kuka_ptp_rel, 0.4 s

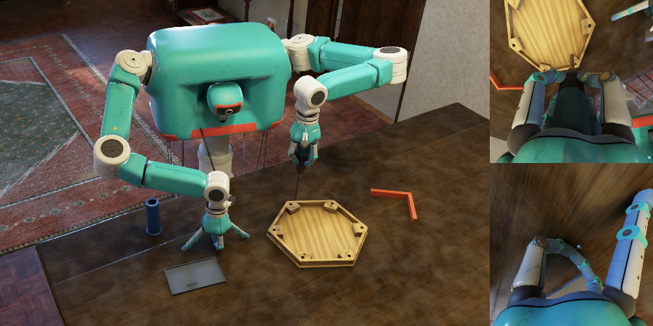R joints 65 32 -78 92 -111 78 -109, 434 -104 -2, 1 0 -100, 100 3 1, 0, tips 0 -6 110, 94 0 111, 0 6 110, -96 0 109. L joints 93 54 -75 114 -79 87 9, 401 152 241, 0 0 -100, 35 -94 0, 26, tips 0 20 121, 20 0 122, 0 -20 122, -20 0 122. Torso joints 423. Base. Camera 1527 -386 1104, -77 25 -58, 28 96 4

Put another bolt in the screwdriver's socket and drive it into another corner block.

R: PTP_REL {A1 1.00, A2 0.59, A3 0.63, A4 1.25, A5 0.99, A6 1.13, A7 0.54}
R: SET_index({index_x -2.8, index_y 0.0, index_z 2.6})
R: SET_ring({ring_x 3.2, ring_y 0.0, ring_z 2.8})
L: PTP_REL {A1 -1.54, A2 -0.27, A3 1.28, A4 -1.23, A5 0.87, A6 -2.67, A7 0.76}
L: GRIP(11.3)
